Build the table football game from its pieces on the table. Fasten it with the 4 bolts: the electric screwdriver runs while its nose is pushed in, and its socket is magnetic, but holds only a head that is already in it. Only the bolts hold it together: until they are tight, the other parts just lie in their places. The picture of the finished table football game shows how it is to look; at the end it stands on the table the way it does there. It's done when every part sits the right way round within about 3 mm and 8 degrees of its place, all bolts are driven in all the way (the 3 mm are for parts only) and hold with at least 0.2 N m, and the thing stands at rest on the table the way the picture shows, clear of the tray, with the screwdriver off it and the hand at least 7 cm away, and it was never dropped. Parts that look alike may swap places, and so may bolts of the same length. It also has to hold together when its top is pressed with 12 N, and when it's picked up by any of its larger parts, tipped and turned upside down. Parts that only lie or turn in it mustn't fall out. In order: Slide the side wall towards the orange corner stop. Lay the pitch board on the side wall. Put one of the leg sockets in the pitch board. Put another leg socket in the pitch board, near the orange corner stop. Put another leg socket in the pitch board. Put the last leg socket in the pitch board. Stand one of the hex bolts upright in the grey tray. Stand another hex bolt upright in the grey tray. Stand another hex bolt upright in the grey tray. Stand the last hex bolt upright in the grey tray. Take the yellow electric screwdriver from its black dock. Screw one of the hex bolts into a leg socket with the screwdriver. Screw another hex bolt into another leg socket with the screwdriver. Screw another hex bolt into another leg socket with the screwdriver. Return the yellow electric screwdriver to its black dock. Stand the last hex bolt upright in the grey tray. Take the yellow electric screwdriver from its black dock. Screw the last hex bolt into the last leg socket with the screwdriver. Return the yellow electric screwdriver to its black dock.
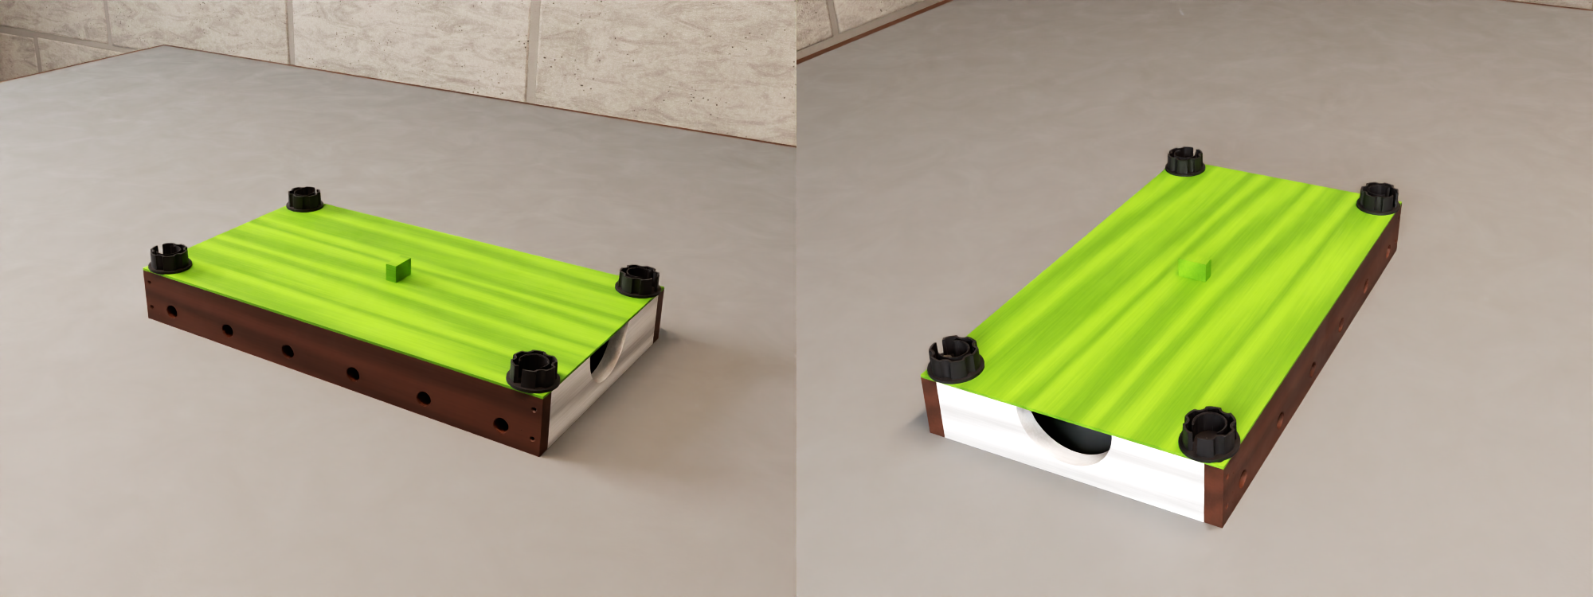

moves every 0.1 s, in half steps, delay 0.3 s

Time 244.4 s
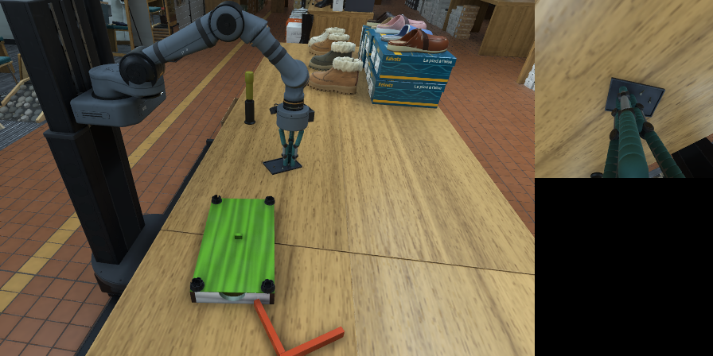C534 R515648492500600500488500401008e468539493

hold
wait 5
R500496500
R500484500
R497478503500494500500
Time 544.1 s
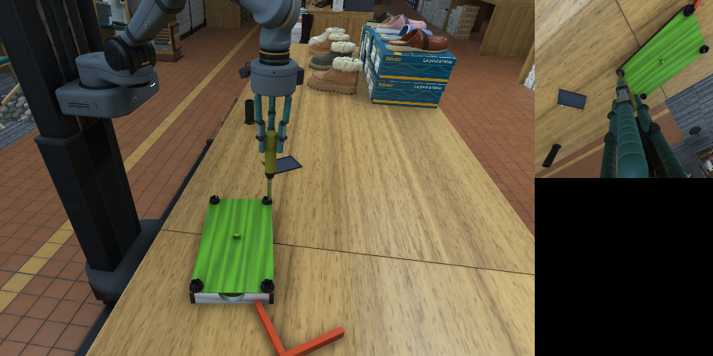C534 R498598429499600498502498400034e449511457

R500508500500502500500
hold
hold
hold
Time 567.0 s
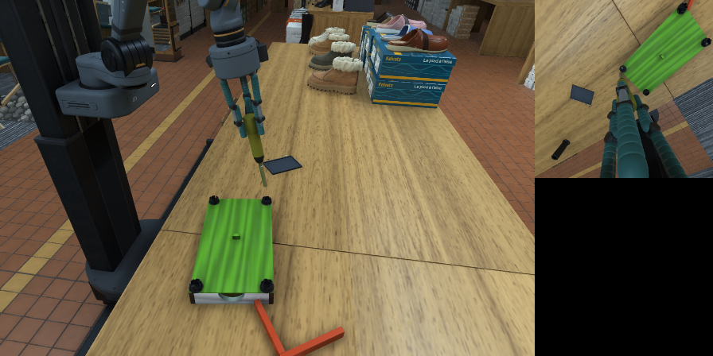C534 R487588433521598499498500400034e426494463

R523514601500480508500
R523522601500480508500
R523522608500478508500
R522520610498478508500
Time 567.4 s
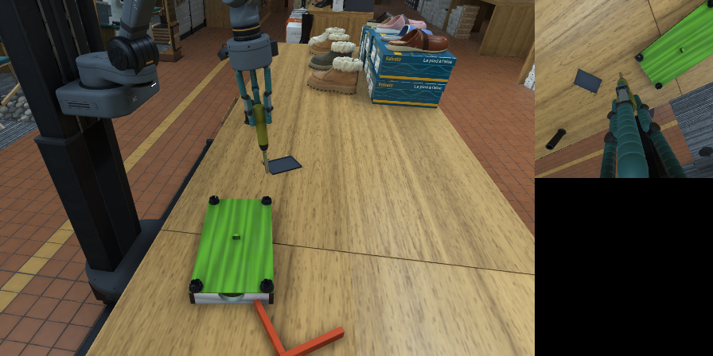C534 R491590453514599500512498401034e430494472

R521518607498480508500
R519516600498482508500
R518518589500482508500
R515522572500486506500
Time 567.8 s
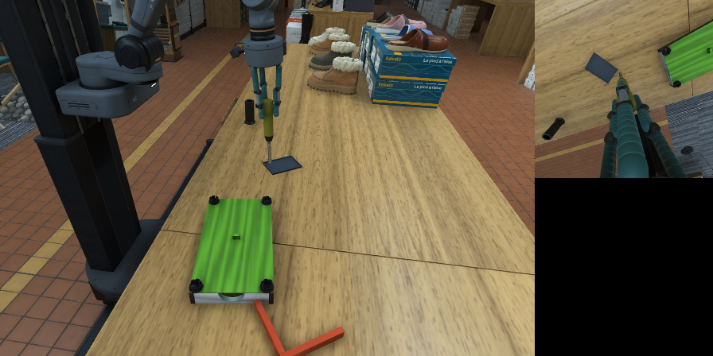C534 R496595476507600500528498404034e438495483

R510524543499492502500
R503522516
hold
hold
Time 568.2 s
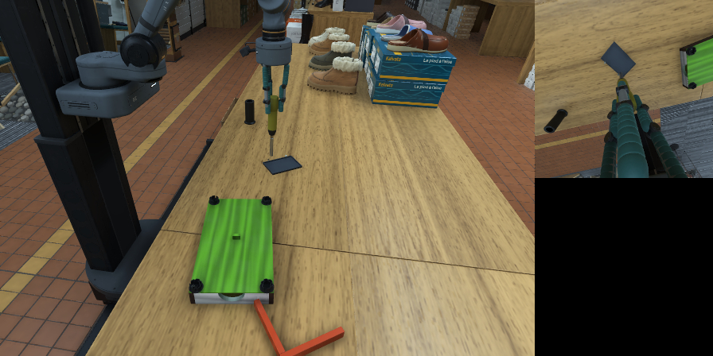C534 R500600494502600499539499408034e446499494

R498498499
hold
hold
hold
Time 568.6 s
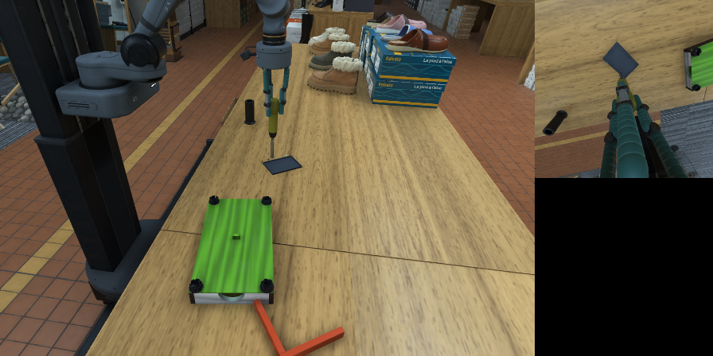C534 R500603495502600499539499408034e447500495

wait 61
R498498499
R493500502
R489504503
R486504504
R489504503499498502500
R493502502
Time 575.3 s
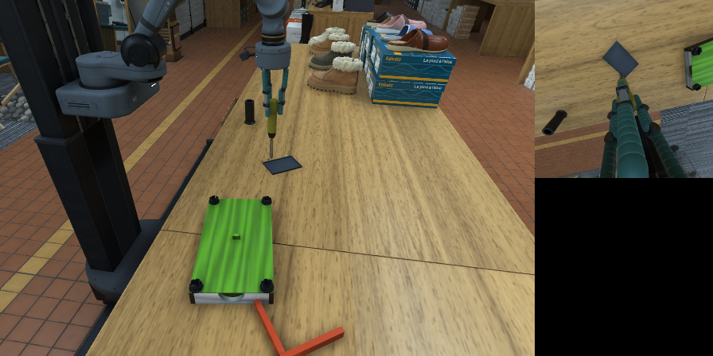C534 R499603495502600499539499408034e447499495

R497502501
hold
hold
hold
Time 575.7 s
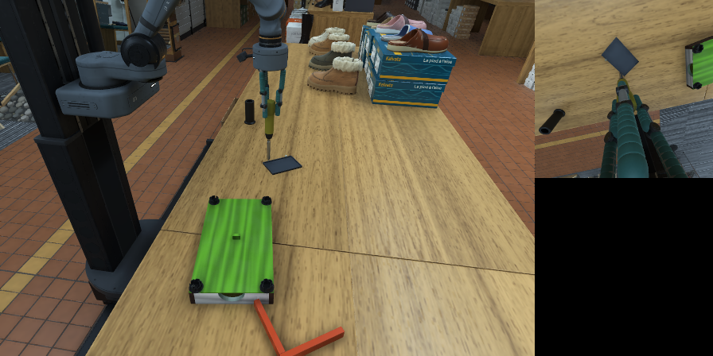C534 R497604495502600499540499408034e446499495

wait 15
R503498499502500501500
hold
hold
hold
hold
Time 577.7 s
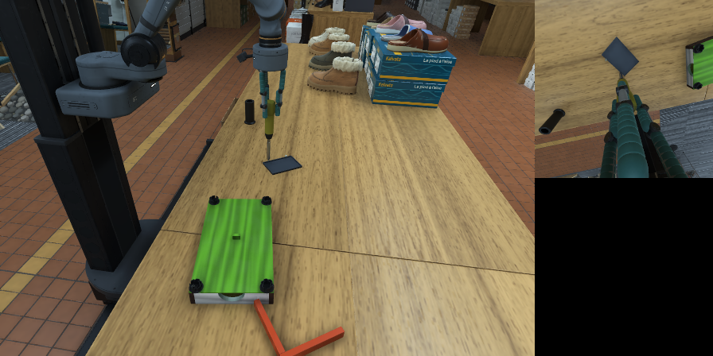C534 R497604495501600500540499408034e446499495

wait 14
R499498502
R501498503499500502500
R501498503
hold
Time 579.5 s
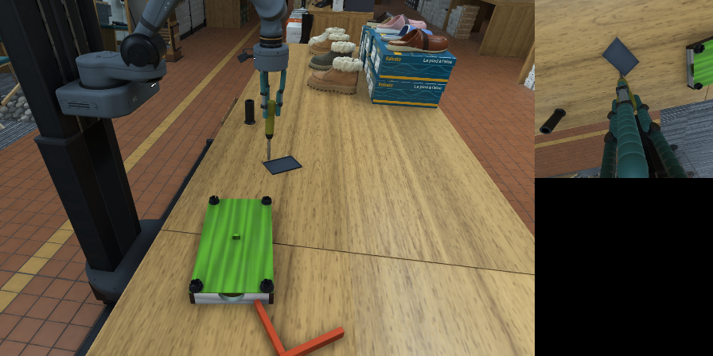C534 R497604495501600500540500408034e447499495

hold
hold
hold
hold
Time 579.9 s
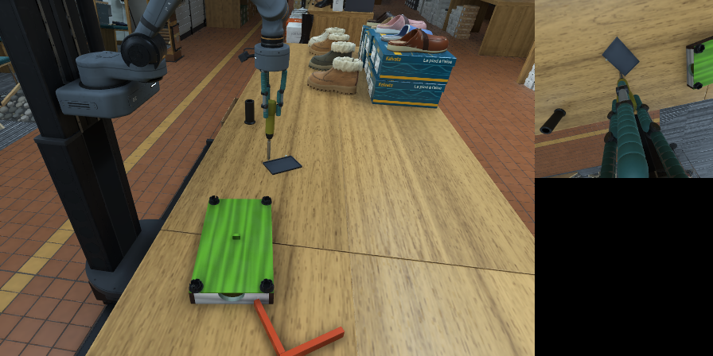C534 R498604496500600500540500408034e447500495

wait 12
R500502500
R500506500
hold
hold
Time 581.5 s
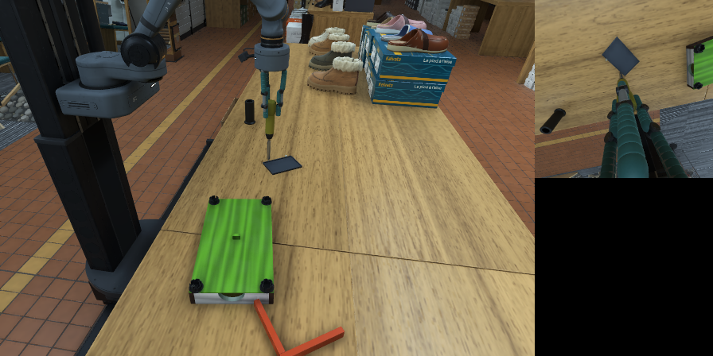C534 R498604496500600500540500408034e447500495

hold
hold
hold
hold
hold
